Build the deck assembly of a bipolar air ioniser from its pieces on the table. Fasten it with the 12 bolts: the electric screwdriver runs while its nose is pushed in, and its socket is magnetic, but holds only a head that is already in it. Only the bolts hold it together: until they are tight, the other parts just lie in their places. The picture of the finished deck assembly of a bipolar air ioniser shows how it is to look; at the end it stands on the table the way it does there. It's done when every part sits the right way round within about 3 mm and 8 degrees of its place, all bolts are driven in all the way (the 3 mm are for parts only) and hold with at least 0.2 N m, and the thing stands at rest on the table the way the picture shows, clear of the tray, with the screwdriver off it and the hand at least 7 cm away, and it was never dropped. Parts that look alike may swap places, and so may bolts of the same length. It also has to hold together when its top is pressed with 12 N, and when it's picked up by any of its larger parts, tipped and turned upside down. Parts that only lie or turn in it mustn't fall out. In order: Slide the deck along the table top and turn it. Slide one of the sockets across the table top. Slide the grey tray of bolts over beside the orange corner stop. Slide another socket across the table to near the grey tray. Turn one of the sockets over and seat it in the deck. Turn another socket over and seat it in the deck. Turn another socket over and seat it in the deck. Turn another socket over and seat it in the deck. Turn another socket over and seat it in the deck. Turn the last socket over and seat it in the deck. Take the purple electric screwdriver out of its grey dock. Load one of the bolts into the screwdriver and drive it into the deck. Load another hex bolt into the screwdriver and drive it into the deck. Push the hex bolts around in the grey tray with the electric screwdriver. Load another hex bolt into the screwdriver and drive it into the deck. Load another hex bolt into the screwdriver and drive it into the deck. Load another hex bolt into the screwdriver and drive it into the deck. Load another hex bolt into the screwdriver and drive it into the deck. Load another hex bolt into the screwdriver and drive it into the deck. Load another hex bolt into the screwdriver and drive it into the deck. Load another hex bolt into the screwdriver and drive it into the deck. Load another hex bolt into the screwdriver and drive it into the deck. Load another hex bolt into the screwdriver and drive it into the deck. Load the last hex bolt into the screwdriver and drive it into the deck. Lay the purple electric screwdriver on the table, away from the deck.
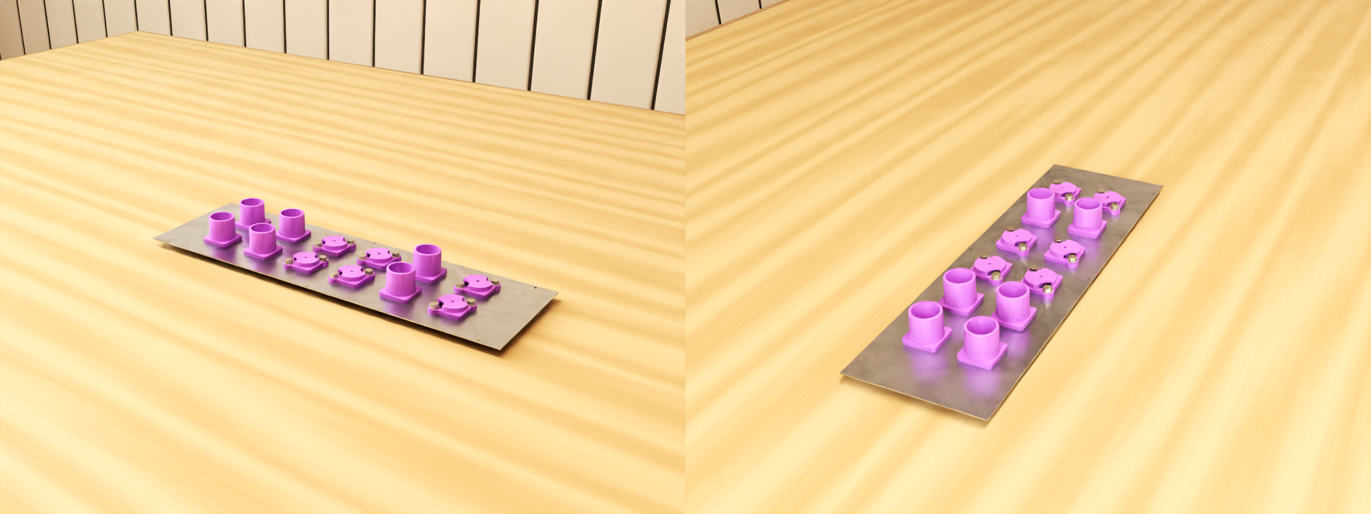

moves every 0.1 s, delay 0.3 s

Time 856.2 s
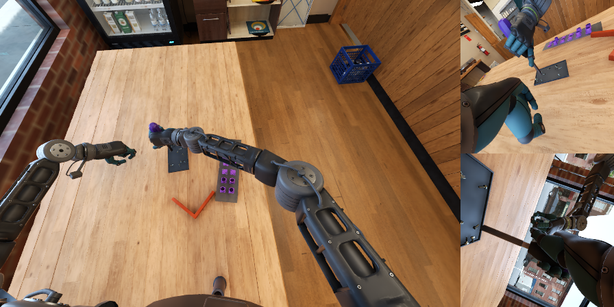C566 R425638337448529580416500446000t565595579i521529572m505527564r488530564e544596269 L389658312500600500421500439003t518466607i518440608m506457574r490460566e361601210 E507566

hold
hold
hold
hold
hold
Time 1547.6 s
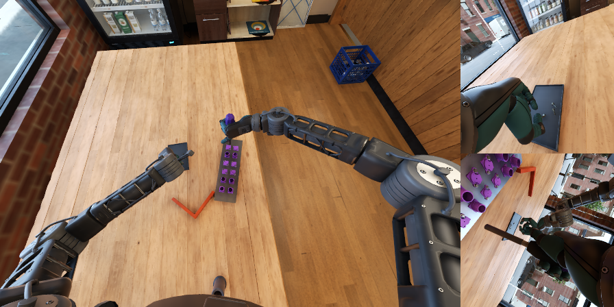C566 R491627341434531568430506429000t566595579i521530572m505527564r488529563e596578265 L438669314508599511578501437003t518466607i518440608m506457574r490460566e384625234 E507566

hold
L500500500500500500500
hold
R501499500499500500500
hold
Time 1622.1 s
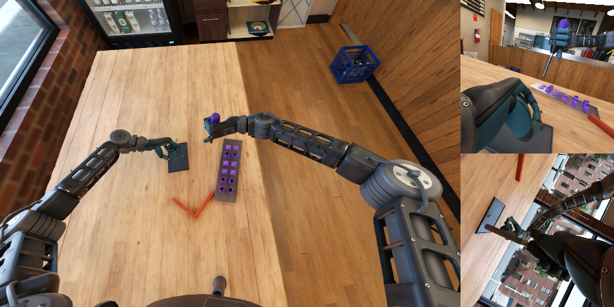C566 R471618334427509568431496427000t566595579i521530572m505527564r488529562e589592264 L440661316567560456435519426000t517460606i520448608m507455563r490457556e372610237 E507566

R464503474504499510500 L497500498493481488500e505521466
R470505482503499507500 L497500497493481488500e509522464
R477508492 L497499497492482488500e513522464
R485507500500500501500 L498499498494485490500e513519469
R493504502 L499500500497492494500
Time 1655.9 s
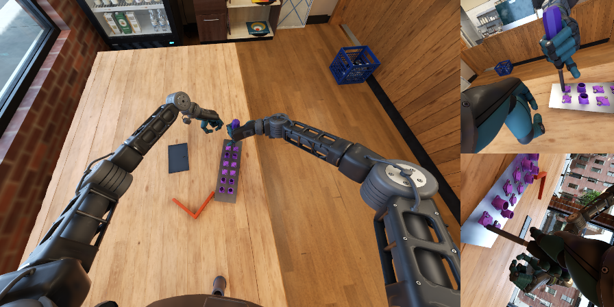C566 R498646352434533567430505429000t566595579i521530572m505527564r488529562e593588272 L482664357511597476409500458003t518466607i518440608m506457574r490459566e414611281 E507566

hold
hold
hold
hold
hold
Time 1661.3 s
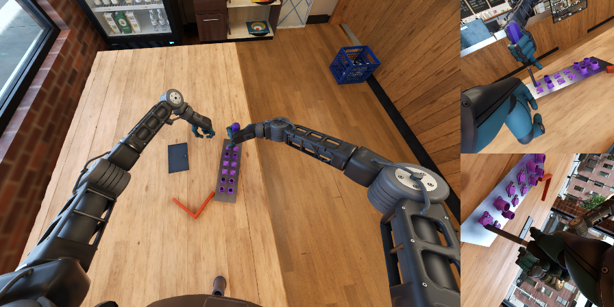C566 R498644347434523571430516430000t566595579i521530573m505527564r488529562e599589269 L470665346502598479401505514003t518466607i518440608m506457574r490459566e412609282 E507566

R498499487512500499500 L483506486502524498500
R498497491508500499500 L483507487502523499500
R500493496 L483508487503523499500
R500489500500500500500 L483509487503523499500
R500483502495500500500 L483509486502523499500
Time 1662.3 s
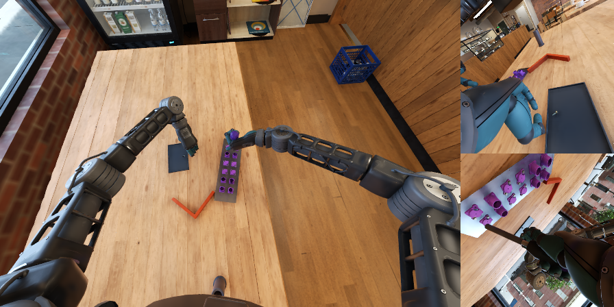C566 R495631335434514574430526433000t566595579i521530573m505527564r488529562e604583259 L449670326494599492448504585003t518466607i518440608m506457574r490459566e407606274 E507566

R502492520487500501500
R502494516489500501500
R501497509493500500500
hold
L500500500
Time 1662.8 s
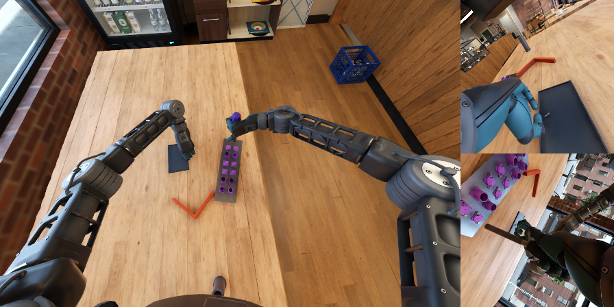C566 R496627344434530569430507429000t566595579i521530573m505527564r488529562e596576265 L447672324494600493456504590003t518466607i518440608m506457574r490459566e406606274 E507566

hold
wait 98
L499500500
L498501500
L497503499500499500500
L496504498
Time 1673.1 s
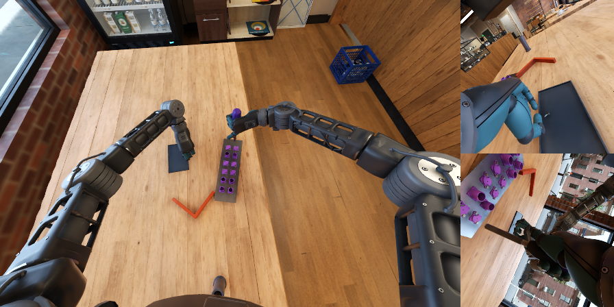C566 R496627345434531568430506429000t566595579i521530573m505527564r488529562e596576265 L447672324494600493456504590003t518466607i518440608m506457574r490459566e406606274 E507566

L496503498500499500500
L496503499500498500500
L497503499
L497504499
L498504499
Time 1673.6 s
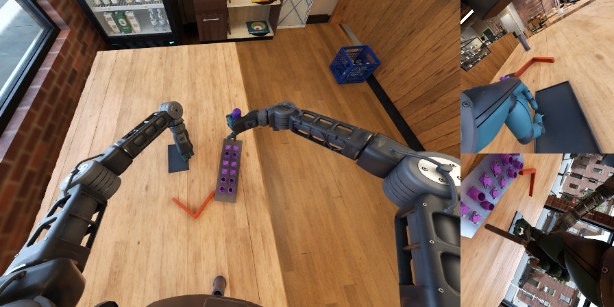C566 R496627345434531568430506429000t566595579i521530573m505527564r488529562e596576265 L445673323494600493454504589003t518466607i518440608m506457574r490459566e404607273 E507566

L499504500500499500500
L500504500
L500503500
L500502500
L500502501
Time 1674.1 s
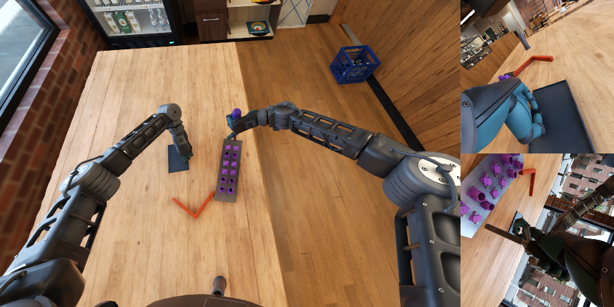C566 R496627345434531568430506429000t566595579i521530573m505527564r488529562e596576265 L444676323494600492452504588003t518466607i518440608m506457574r490459566e404607272 E507566

L500502501
L501501501
L500501500
L500502500
L500500500t500501500
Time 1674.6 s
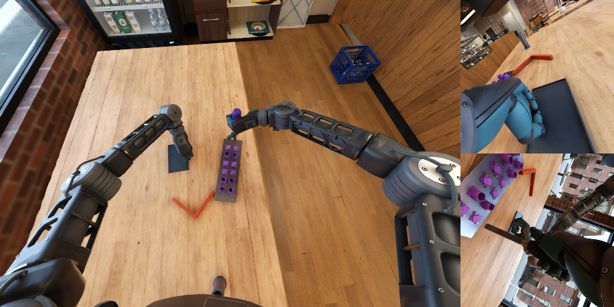C566 R496627345434531568430506429000t566595579i521530573m505527564r488529562e596576265 L444677323494600492453504588003t518466606i518440608m506457574r490459566e404608273 E507566

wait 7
L500501500
L500502500t500495500i501505500
hold
Li500505500
L500502499i500505500
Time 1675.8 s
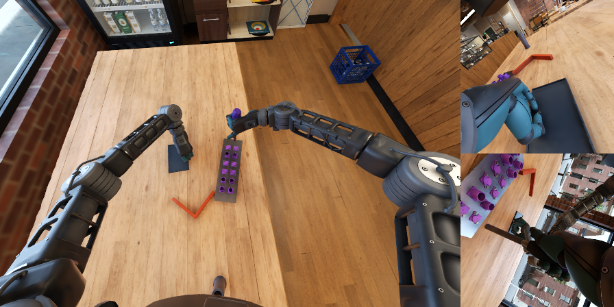C566 R496627345434531568430506429000t566595579i521530573m505527564r488529562e596576265 L444677323494600492453504588003t518466606i518440608m506457574r490459566e404608273 E507566

hold
Lt500499501
Lt500501499i500502499
Lt500498498i501504498m500500498r500500498
Lt500497497i501505497m500500497r500500497
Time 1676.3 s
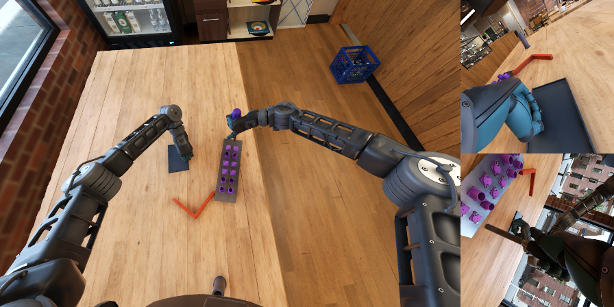C566 R496627345434531568430506429000t566595579i521530573m505527564r488529562e596576265 L444677323494600492453504588000t518461606i519447608m506457574r490459566e404608272 E507566

Lt501496498i501504498m500500497r500500497
Li501504498m500500497r500500497
Lt500497500m500500497r500500497
Lt500498500i500503499m500500497r500500497
Lm500500497r500499498
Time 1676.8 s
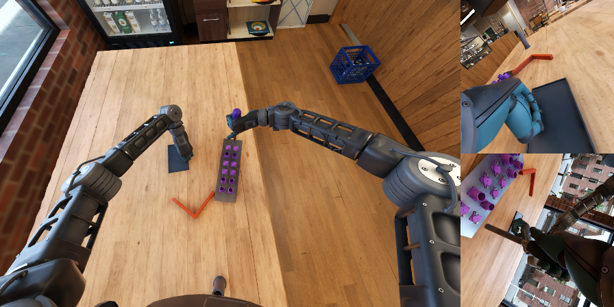C566 R496627345434531568430506429000t566595579i521530573m505527564r488529562e596576265 L444677323494600492453504588000t518461605i520448607m506457571r490459562e404608273 E507566

Lm500499498
hold
hold
hold
hold
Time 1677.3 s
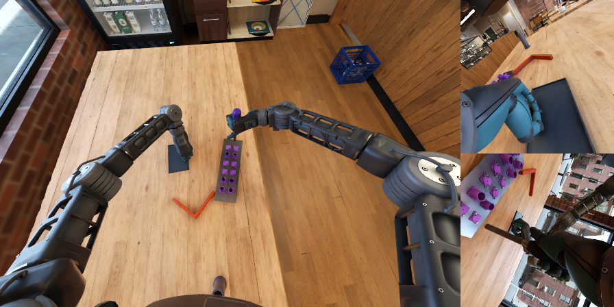C566 R496627345434531568430506429000t566595579i521530573m505527564r488529562e596576265 L444677323494600492453504588000t517461605i519448607m507456566r490458559e404608273 E507566

hold
L500498500
L500486500499497501500
L500477500497492502500t501497499i501504498
L499480500495484503500t501496499
L498489499493479504500t501495498m500500499r500500499
L498495498492477504500i501505497m500500498r500499498
L498496498492476504500
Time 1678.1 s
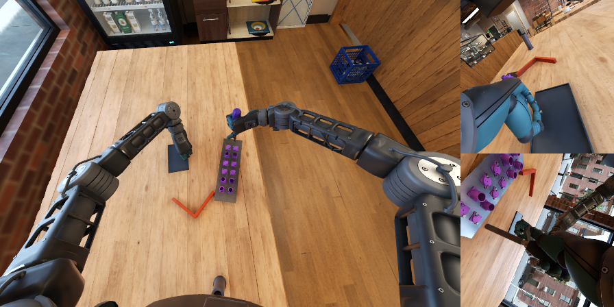C566 R496627345434531568430506429000t566595579i521530573m505527564r488529562e596576266 L444670323493599489445505583000t518462606i519449608m507456566r490458559e402607272 E507566

L497496498493476504500m500499498r500499498
L497496499493476504500
L498497499492477504500
L498496499492477504500e486500491
L497496498492477504500
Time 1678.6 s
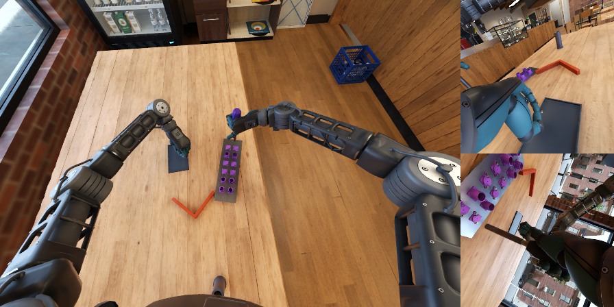C566 R496627345434531568430506429000t566595579i521530573m505527564r488529562e596576265 L443667321494595471412509546000t518461606i520449608m507455563r490457556e397608268 E507566

L496496498491477504500
L497497497489477503500
R497497498500500501500 L497497498488478503500
R487490491502500505500 L496497498486480503500
R475484484503499509500 L496496498485481502500
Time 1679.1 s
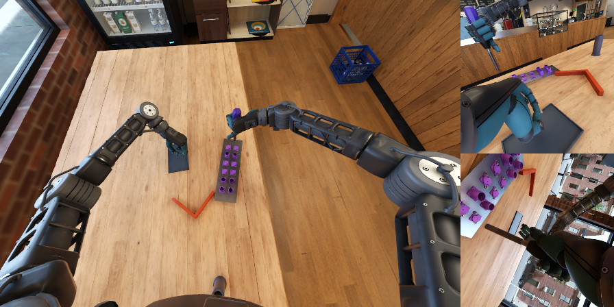C566 R496627345434531568430506429000t566595579i521530573m505527564r488529562e596576265 L442665320502590456401506508000t518461606i520449608m507455563r490457556e390608263 E507566

R468483479504498511500 L496497498483482501500
R464485477505498512500 L495498498482483500500
R461491476505499511500 L496498498480484499500
R459495475504499511500 L495499497479485499500
R460498474504499511500 L495499497479487498500e502501500
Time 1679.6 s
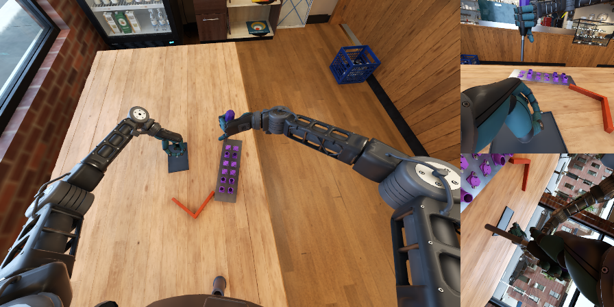C566 R485620338429518568431500428000t566595579i521530573m505527564r488529562e596583264 L440662318519574436404499471000t518461606i520449608m507455563r490457556e387610259 E507566

R460500474504499510500 L496499497479488497500
R460501474504499509500 L496499497479488497500
R461502476504499509500 L496499497479487497500
R464504480503499508500 L496500496480488497500
R469506486502499506500 L496500496483490497500
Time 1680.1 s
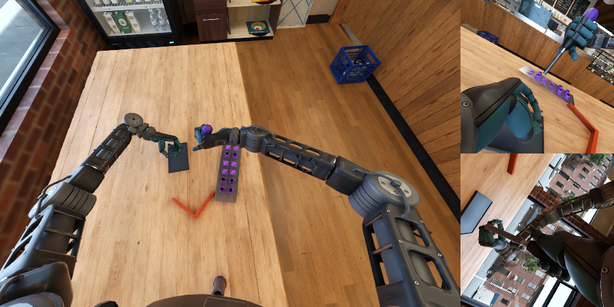C566 R463618324426498568433493426000t566595579i521530573m505527564r488529562e586602261 L439661315540544420415486450000t518461606i520449608m507455563r490457556e388611259 E507566

R477507495 L498500499490495499500
R484506501e484503502
R492503502 L501499501500500500500
L500500500
hold
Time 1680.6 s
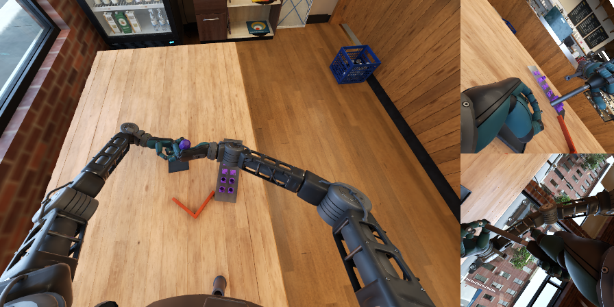C566 R446620317426486566435489425000t566595579i521530572m505527564r488529562e574612259 L438659314555519418423473442000t518461606i520449608m507455563r490457556e388613257 E507566

hold
hold
Lt501495498
hold
hold
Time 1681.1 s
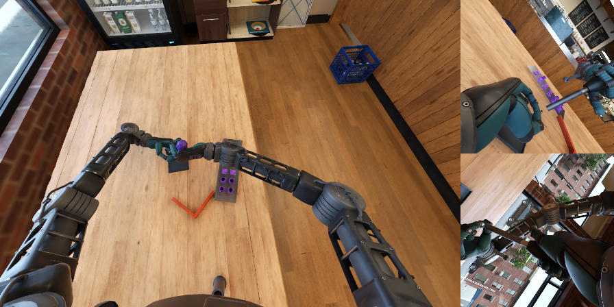C566 R445621317426486566435489425000t566595579i521530572m505527564r488529562e573612259 L438660314555519418423473442000t518461606i520449608m507455563r490457556e388614257 E507566

hold
hold
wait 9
Lt502495497
hold
hold
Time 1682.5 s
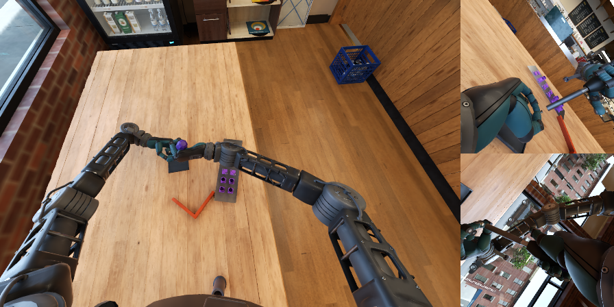C566 R445621317426486566435489425000t566595579i521530572m505527564r488529562e573612259 L438660314555519418423473442000t518461606i520449608m507455563r490457556e388614257 E507566

hold
hold
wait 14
R498502501 L500499501501503502500
R496505501 L501499501503507505500
R496505501 L501498502503506504500
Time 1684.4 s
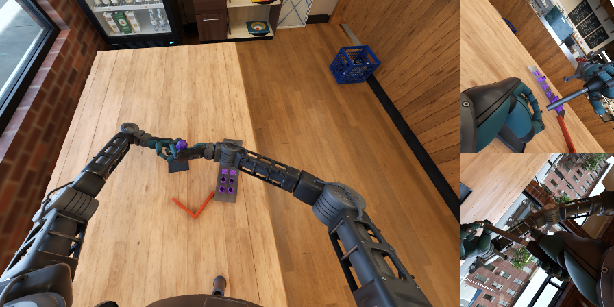C566 R445621317426486566435489425000t566595579i521530572m505527564r488529562e573612259 L438660314555519418423473442000t519461606i520449608m507455563r490457556e388614257 E507566

L500499501
hold
hold
hold
hold
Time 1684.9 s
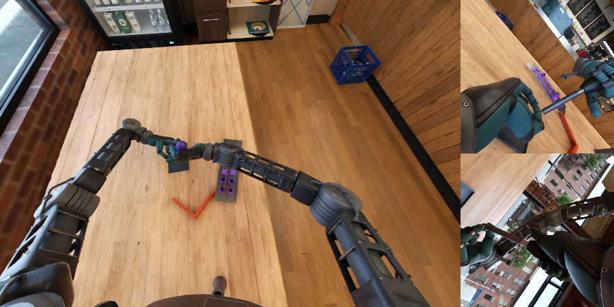C566 R446625323426486566435489425000t566595579i521530572m505527564r488529562e573615265 L440661320548524416420471447000t519461606i520449608m507455563r490457556e391614265 E507566

hold
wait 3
Lt500495497
hold
hold
hold
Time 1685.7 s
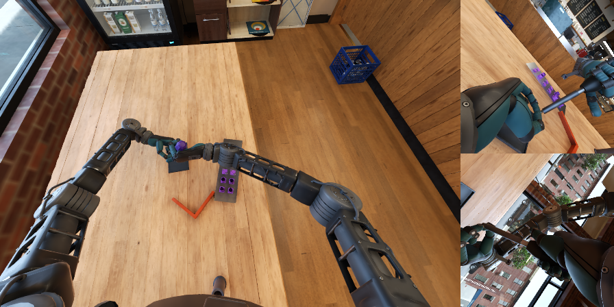C566 R444623317426486566435489425000t566595579i521530572m505527564r488529562e571613259 L438659314548524416420471447000t519461606i520449608m507455563r490457556e389612259 E507566

R500499501 Li500506496
hold
R499500501 Lt501495498i501505497
hold
R499501501
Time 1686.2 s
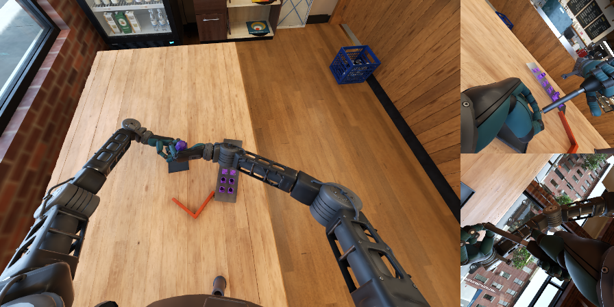C566 R444623317426486566435489425000t566595579i521530572m505527564r488529562e571613259 L438659314548524416420471447000t519461606i519449608m507455563r490457556e389612259 E507566

R499500501
R499500501
Lt500495497
R499499500
R499499499
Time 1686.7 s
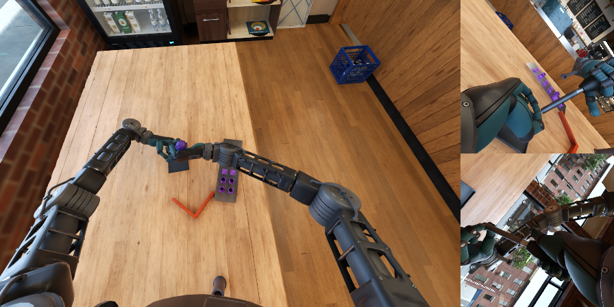C566 R444623318426487566435489425000t566595579i521530572m505527564r488529562e571613259 L438659314548524416420471447000t519461606i520449608m507455563r490457556e389612259 E507566

L499500500501498500500
R500500499 L499500500502496500500
L499500500502495499500
R500499500 L499500500502496499500
R500499502 L500500500500500500500
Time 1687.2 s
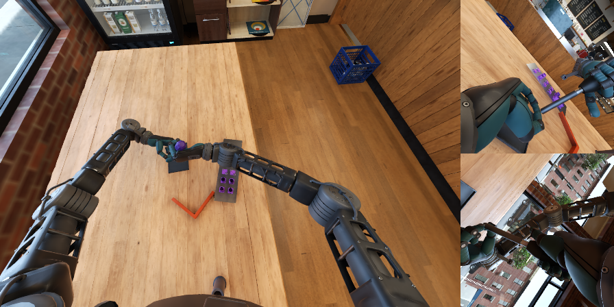C566 R445625323426486566435489425000t567595579i521530572m505527564r488529562e573615265 L440661320550525417422472444000t519461606i520449608m507455563r490457556e390614263 E507566

L500500501498503501500
R500498501 L501500501497505501500
R500499500 L501500500497506501500
R500500499 L501501500498505501500
L501501500498505501500
